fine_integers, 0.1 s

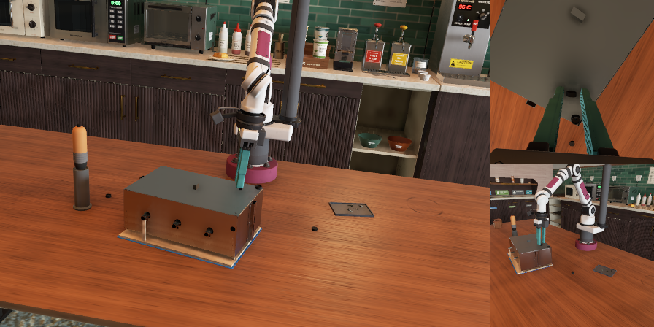R 413 23 904, 2 -9 -100, -97 -25 0, 23. Camera 1500 181 1355, -93 -13 -35, -16 98 8
41252,2260,90364,24427,-18820,1039,2337

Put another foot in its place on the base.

41328,1970,89945,25633,-19741,-2198,2337
